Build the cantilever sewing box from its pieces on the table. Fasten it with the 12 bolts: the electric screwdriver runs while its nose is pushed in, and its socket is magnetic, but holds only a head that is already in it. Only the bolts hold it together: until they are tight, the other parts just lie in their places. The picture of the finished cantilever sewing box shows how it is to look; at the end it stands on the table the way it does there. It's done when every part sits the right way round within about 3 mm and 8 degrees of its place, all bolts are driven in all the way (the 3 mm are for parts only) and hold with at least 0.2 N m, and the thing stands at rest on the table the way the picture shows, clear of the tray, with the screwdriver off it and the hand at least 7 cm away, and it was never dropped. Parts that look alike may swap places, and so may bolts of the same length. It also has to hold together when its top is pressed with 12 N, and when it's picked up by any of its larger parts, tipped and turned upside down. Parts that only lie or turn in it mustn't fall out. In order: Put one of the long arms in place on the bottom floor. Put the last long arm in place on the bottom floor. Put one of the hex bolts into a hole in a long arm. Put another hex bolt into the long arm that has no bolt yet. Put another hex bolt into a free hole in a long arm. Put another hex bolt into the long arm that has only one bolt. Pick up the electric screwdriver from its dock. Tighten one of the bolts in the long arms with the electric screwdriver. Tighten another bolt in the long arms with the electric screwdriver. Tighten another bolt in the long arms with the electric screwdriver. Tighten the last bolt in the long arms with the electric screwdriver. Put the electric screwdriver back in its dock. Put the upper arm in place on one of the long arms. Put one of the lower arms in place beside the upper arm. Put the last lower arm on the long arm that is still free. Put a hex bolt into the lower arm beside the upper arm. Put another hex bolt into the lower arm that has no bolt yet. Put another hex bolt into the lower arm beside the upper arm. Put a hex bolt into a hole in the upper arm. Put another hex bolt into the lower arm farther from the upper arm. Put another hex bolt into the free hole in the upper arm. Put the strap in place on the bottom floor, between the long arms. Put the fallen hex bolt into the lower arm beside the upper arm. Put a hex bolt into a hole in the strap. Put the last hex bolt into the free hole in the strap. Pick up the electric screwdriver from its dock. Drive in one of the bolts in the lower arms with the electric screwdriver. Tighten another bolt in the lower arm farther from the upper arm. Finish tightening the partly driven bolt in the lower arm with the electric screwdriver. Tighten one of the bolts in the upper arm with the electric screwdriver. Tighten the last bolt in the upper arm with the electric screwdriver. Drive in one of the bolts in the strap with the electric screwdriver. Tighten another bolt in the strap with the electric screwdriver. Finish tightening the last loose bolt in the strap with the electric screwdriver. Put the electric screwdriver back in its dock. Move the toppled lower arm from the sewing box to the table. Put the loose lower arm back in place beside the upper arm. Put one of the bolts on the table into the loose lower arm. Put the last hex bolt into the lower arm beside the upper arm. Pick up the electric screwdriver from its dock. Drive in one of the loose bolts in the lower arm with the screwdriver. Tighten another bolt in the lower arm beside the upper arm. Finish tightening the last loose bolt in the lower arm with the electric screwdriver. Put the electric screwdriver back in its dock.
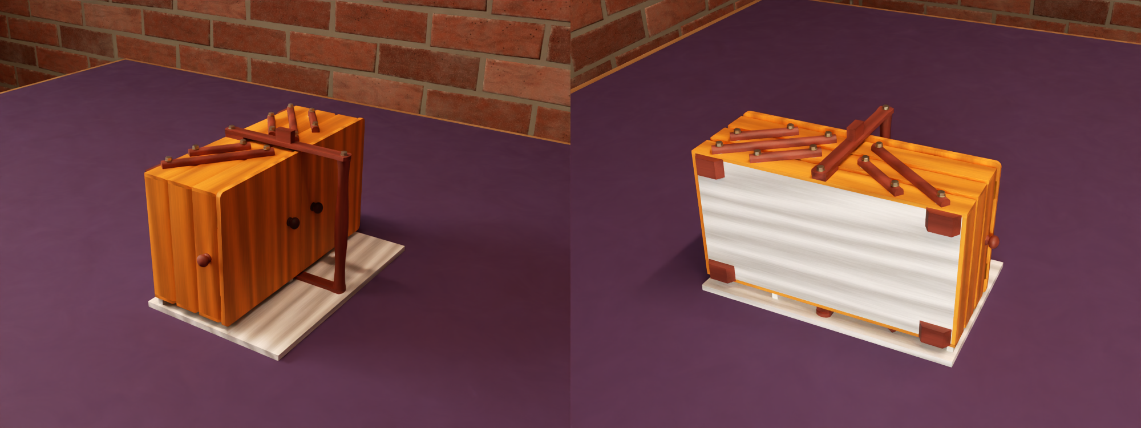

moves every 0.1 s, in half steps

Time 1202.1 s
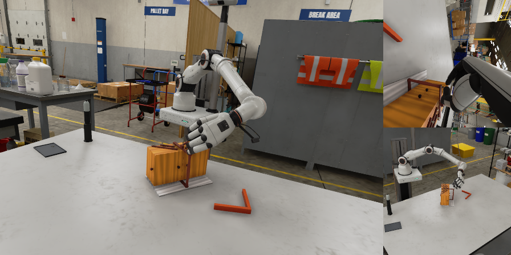C517 R506580445435567536452500412000t524553654i526581656m508562605r486557594l470555584e524494541

R492486506483500471500
R492486506485500471500
R492488506485500471500
R492488508483500471500
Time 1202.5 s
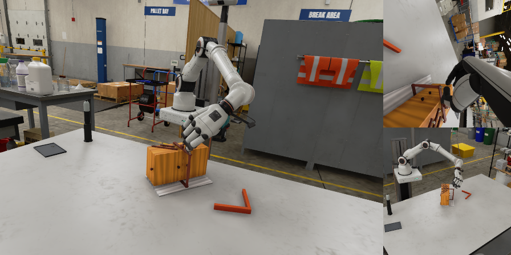C517 R506578445451583526453500412000t524553654i526581656m508562605r486557594l470555584e517480548

R490488508483502469500
R492488506485502469500
R492490506485500471500
R494492509483500471500
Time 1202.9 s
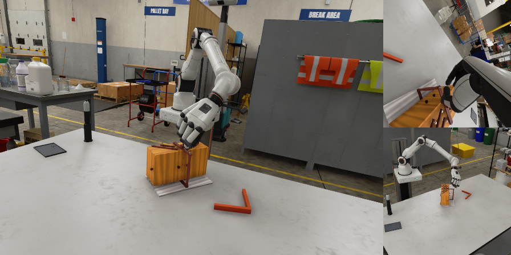C517 R505577446471594516452500412000t524553654i526581656m508562605r486557594l470555584e510469555

R492492506487500478500
hold
hold
hold
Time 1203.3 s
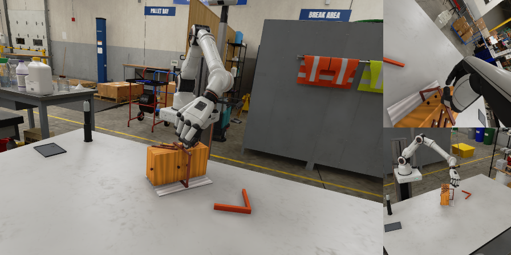C517 R505577446478597512452500412000t524553654i526581656m508562605r486557594l470555584e507465559

hold
hold
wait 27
B501498500
B503488500
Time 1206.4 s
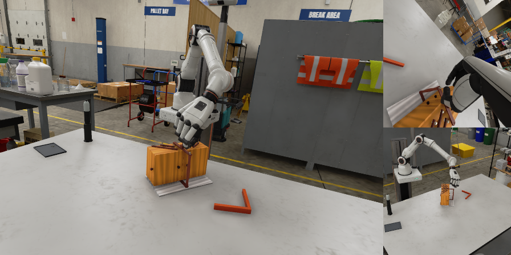C517 R505577446478597512452500412000t524553654i526581656m508562605r486557594l470555584e507465559

B506473500
B510459500
B512450500
B513448500
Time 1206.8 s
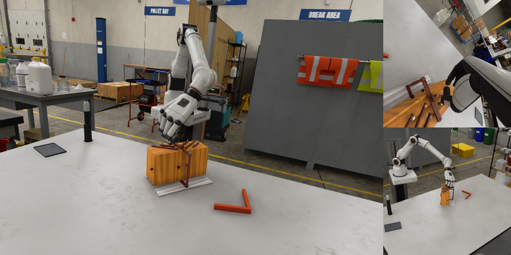C517 R486577453478597512452500412000t524553654i526581656m508562605r486557594l470555584e491465565

B513450500
R504498501 B511457500
B508468500
B504483500
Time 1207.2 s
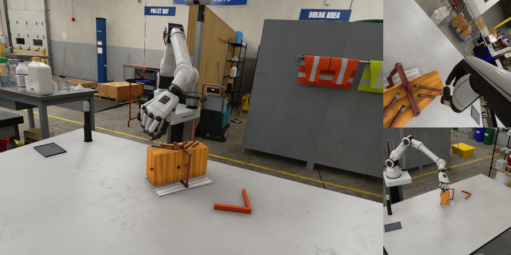C517 R470577459478597512452500412000t524553654i526581656m508562605r486557594l470555584e473465571

hold
hold
hold
hold
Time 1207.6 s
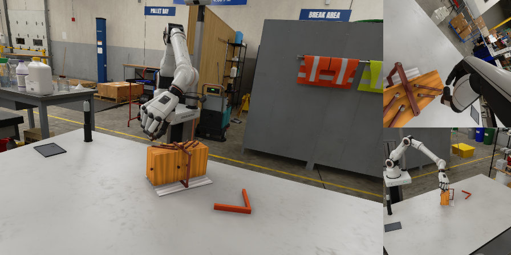C517 R470577458478597512452500412000t524553654i526581656m508562605r486557594l470555584e472465572

hold
hold
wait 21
R494496500
R480492499495504503500
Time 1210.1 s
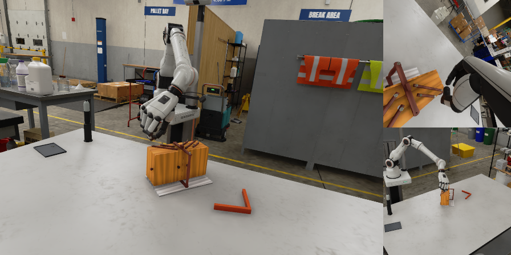C517 R469577458478597512452500412000t524553654i526581656m508562605r486557594l470555584e472465572

R466490497491506504500
R452494494486508505500
R440498491483510504500
R429496488478512505500
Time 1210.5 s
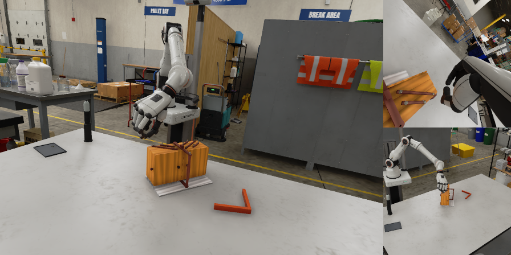C517 R459576456475597504447490416000t524553654i526581656m508562605r486557594l470555584e469464572

R421496486474514504500
R413498484471514501500
R409500483468514496500
R412500490468512490500
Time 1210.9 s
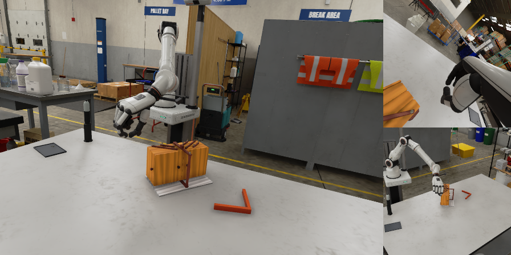C517 R441575451475596487439474425000t524553654i526581656m508562605r486557594l470555584e463463573

R415502494467510485500
R422506498470508482500
R432508501473508478500
R436510506476510473500
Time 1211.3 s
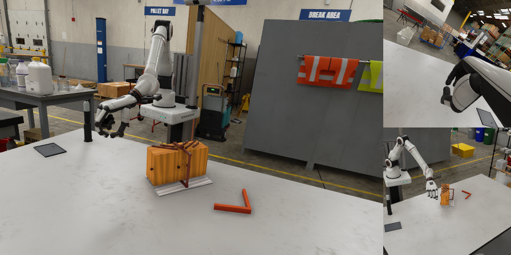C517 R424577449487594468430468436000t524553654i526581656m508562605r486557594l470555584e455462574

R441512512481510470500
R447512515485510469500
R451512520487510470500
R458510520491510473500
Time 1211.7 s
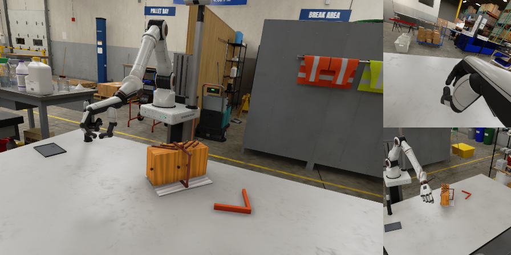C517 R413580451506590457419479445000t524553654i526581656m508562605r486557594l470555584e448461576

R469508517495508478500
R483502510
hold
hold
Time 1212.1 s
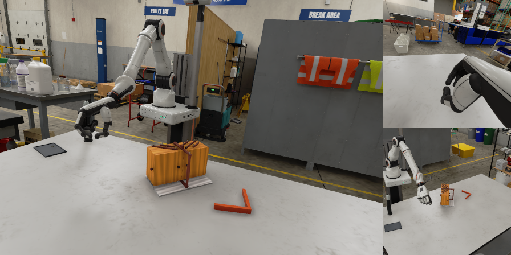C517 R410581453513588455416486448000t524553654i526581656m508562605r486557594l470555584e445461576

hold
hold
R499498502498500499500
R495500503499502496500
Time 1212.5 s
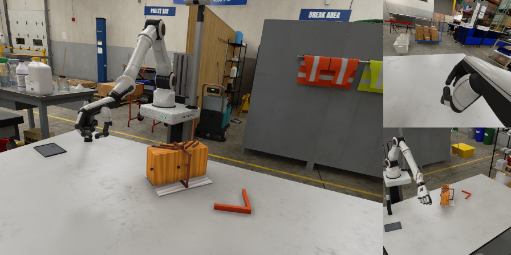C517 R410581453513588455416486448000t524553654i526581656m508562605r486557594l470555584e445461576

R489502503499504489500
R481502503497506481500
R472504505496508474500
R464508513498512468500
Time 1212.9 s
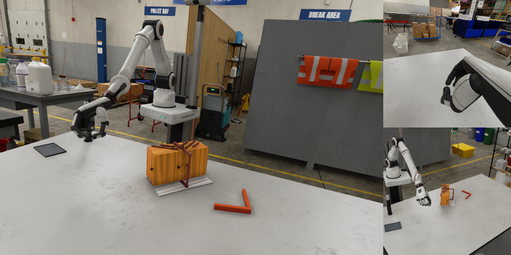C517 R407582453521586453413494451000t524553654i526581656m508562605r486557594l470555584e442462576

R456510520501516465500
R449512528503518464500
R445518537506522462500
R445520546509524465500
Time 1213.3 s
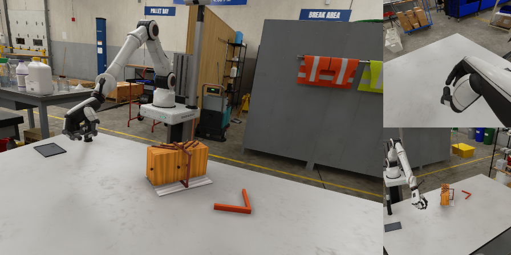C517 R397585458539577450409523465000t524553654i526581656m508562605r486557594l470555584e434464577

R446520550514524471500
R448520551515524475500
R456516542511518480500
R469510531507512487500
